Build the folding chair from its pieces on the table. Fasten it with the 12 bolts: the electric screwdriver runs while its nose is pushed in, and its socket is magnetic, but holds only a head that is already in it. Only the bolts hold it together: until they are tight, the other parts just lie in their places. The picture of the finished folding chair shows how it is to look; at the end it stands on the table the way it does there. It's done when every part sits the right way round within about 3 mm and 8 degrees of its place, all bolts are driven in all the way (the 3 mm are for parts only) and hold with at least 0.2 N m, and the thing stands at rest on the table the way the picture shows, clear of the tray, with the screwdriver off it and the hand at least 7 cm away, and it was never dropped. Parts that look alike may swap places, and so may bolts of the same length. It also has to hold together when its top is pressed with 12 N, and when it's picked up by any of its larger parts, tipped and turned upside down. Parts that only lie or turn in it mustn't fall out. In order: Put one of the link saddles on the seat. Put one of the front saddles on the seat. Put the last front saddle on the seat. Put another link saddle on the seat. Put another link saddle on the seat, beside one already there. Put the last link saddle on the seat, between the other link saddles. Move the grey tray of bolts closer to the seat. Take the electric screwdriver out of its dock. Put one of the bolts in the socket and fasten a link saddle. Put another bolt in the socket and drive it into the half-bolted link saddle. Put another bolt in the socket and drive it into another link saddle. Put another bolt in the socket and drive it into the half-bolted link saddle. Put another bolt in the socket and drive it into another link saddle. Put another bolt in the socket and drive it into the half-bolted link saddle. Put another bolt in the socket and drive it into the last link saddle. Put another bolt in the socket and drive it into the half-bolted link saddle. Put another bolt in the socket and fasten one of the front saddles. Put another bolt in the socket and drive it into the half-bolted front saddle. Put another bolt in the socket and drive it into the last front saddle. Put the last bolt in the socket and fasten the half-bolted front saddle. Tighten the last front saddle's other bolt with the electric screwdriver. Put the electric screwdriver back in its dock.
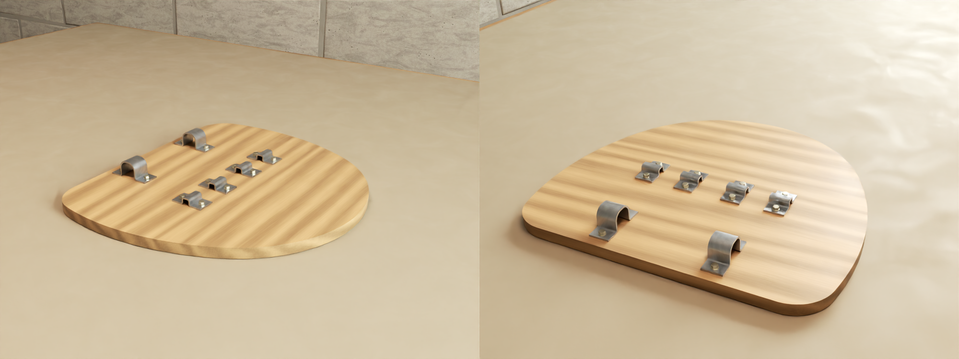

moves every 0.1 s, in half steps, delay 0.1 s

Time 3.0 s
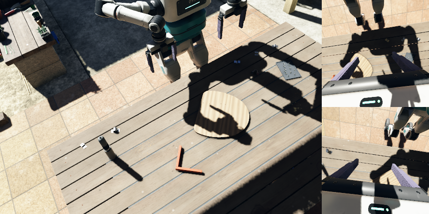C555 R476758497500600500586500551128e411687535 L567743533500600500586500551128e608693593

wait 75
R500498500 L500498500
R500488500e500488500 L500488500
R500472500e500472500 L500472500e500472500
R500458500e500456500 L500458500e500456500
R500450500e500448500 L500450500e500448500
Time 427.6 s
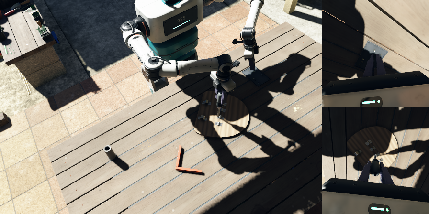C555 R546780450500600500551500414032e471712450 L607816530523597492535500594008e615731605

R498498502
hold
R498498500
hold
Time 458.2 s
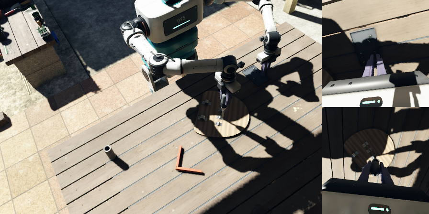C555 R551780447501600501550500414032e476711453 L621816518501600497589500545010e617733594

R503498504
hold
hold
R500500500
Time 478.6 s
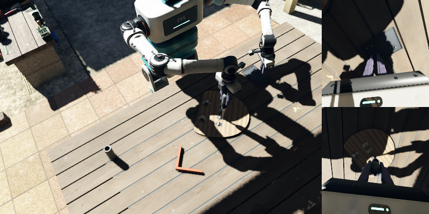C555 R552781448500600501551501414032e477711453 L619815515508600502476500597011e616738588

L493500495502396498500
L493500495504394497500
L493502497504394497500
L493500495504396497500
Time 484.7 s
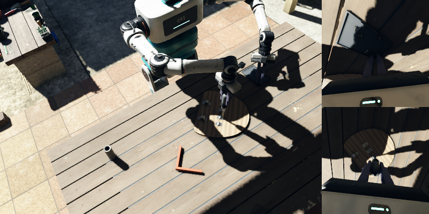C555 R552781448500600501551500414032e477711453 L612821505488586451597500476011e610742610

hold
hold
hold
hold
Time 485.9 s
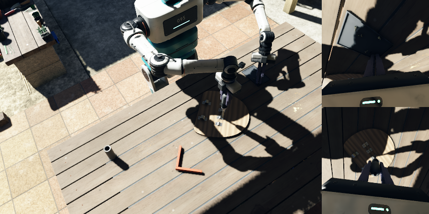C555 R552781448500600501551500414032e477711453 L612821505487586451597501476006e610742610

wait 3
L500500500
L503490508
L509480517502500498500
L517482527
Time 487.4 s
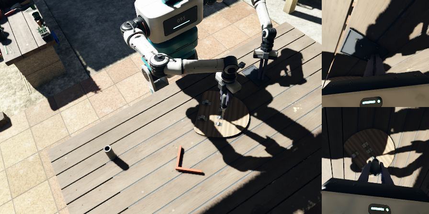C555 R552781448500600501551501414032e477711453 L616821512488586451597500476006e610736614

hold
hold
L498500500502500500500
L498488498512500498500
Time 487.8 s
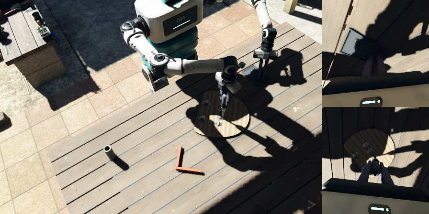C555 R552781448500600501551501414032e477711453 L616821512488586451597500476013e610736614

L497478494524500496497
L498482490543500490500
L498490490556500486496
L503490491551500487500
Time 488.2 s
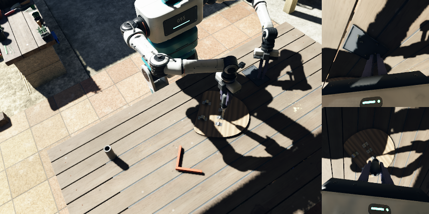C555 R552781448500600501551500414032e477711453 L615818512491594468597501476010e611742607

L501492496539500489500
L500496498523500494500
hold
hold
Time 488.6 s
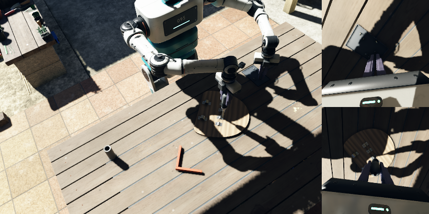C555 R552781448500600501551501414032e477711453 L615816510499600496597500476008e612750588

hold
hold
hold
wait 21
L500508500500502500500
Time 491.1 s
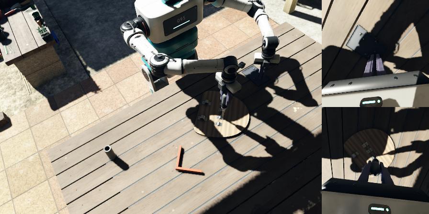C555 R552781448500600501551501414032e477711453 L615816510499600497597500476008e612750588

L500520502500506500500
L499524504500508500500
L499520504
L500514500
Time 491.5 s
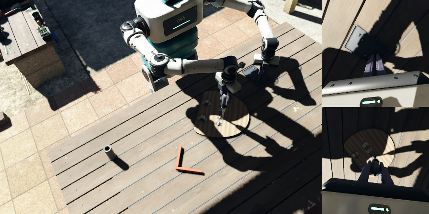C555 R552781448500600501551501414032e477711453 L615819511499600497596500472008e611751588

L502512498
L502510498
hold
L500502500
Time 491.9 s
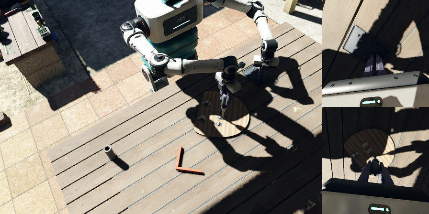C555 R552781448500600501551501414032e477711453 L615822511499600497596500472008e611752588

L500502500500500500503
L500502500500500500503
L500502500500500500503
L500502500500500500496
hold
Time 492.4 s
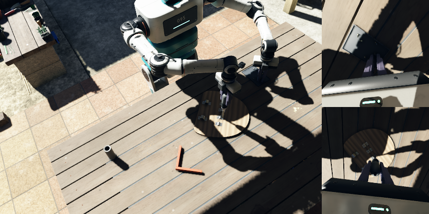C555 R552781448500600501551500414032e477711453 L615822511499600497596500472011e611752588

hold
hold
hold
L500502500500500500495
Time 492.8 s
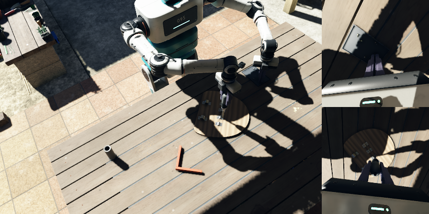C555 R552781448500600501551500414032e477711453 L615822511499600497596500472004e611752588

hold
hold
hold
hold
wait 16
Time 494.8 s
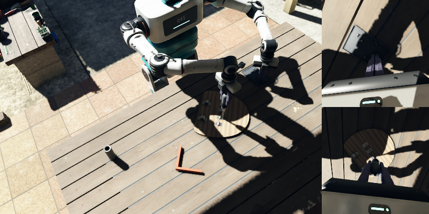C555 R552781448500600501551500414032e477711453 L615822511499600497596500472002e611752588

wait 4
L500492500
R500506500 L502470500
R500508500 L499450494500516500500
R500510500 L489446486502550500500
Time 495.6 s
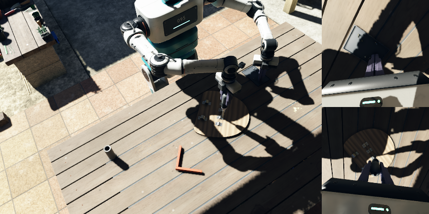C555 R552781448500600501551501414032e477711453 L616819511499600497596500472002e611751588

L482460479504578499500
R500508498 L479478473504594497500
R500508500 L477490472504602497500
R500508500 L477494472503604495500
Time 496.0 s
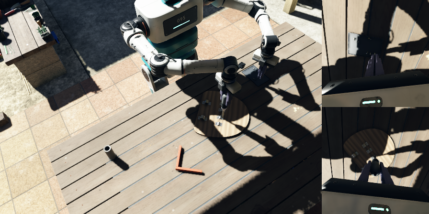C555 R552782448500600501551500414032e477712453 L612811507499600499569500428002e613748583

L479496471501602496500
R500508500 L478498469499602496500
L478498469499604496500
L478498469497604496500
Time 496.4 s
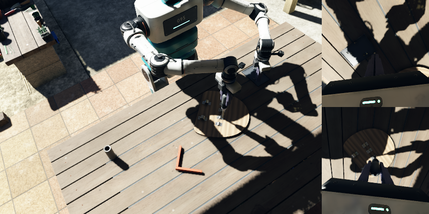C555 R552782448500600500551500414032e477712453 L606809500503600500489500401002e613747574

R498510500 L478496469497604496500
L476496470497604496500
R500508498 L476496470495604497500
R500508498 L474498470493604497500
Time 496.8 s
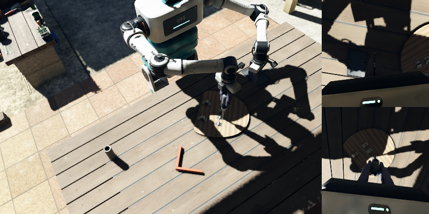C555 R552782448500600500551500414032e477712453 L602809494504600496428500431002e613746571

L471496462487602498500
R498508500 L466496455481600497500
R498508500 L460496448470594501500
L453498441459586509500
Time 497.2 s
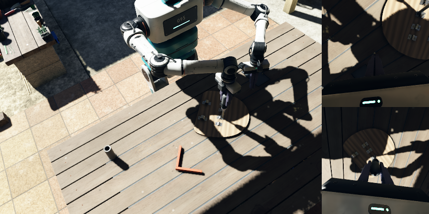C555 R552782448500600500551500414032e477712453 L595808486500599485400500501002e613745569

R500508502 L446500434452576518500
L439502431446564528500
L435500432445554536500
R500508500 L436496436447550544500
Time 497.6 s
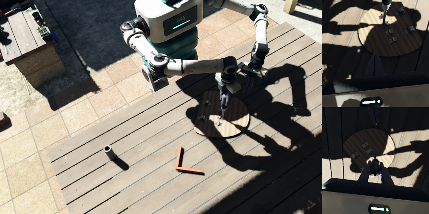C555 R552782448500600500551500414032e477712453 L583808473472587460417499556002e612748574

L439500440453546545500
L443508443463538541500
R500508500 L444516449472532535500
L450528460483518521500
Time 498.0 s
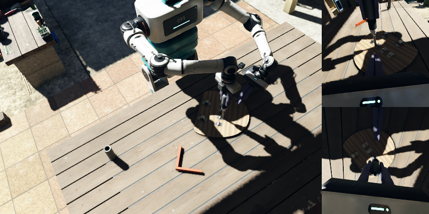C555 R552782448500600500551500414032e477712453 L570808460432556452441499581002e604761566

L461540474493506507500
L478538488
L491528494
L497520496
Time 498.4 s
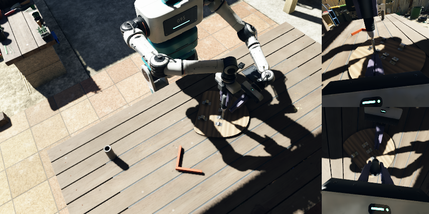C555 R552783448500600500551500414032e477712453 L561814454423544454449500586002e595766555

L500516500
hold
hold
L500506500502500498500
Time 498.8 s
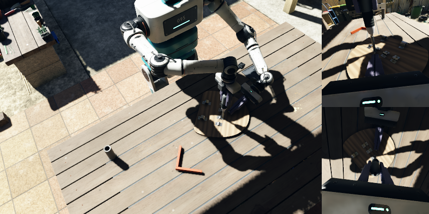C555 R552783448500600500551500414032e477712453 L560817453423544454449500586002e594767554

hold
hold
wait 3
R500502500
R500496500
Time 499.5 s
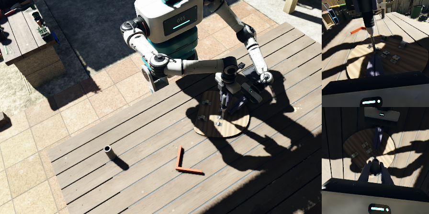C555 R552783448500600500551500414032e477712453 L560817453423545454449500586002e594767554

hold
hold
hold
hold
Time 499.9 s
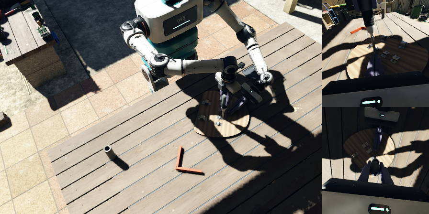C555 R552782448500600500551500414032e477712453 L560817453423545454449500586002e594767554

hold
R496496501
R486480502
R479470506
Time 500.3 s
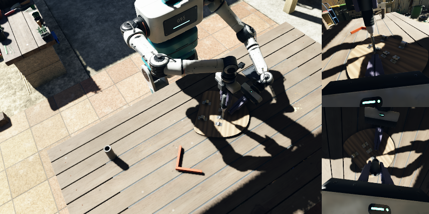C555 R552782448501600500551500414032e476712453 L560817453423545454449500586002e594767554

R473484507
R477510508
R486516502
R496510501
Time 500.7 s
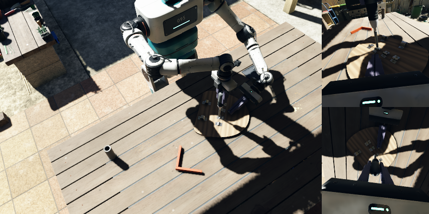C555 R547780449500600500551500414032e471710450 L560817453423545454449500586002e594767554

R500508500
R500510500
R500512500
R500512500
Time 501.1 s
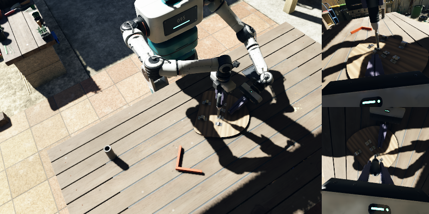C555 R546781450500600500551500414032e471711450 L560817453423545454449500586002e594767554

R498512500
hold
hold
R500512498
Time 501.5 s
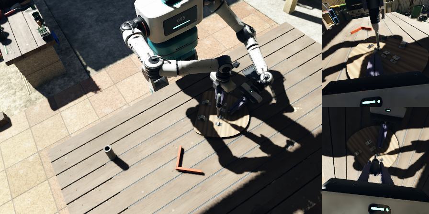C555 R546782450500600501551501414032e471711450 L560817453423545454449500586002e594767554

hold
hold
hold
R498512502
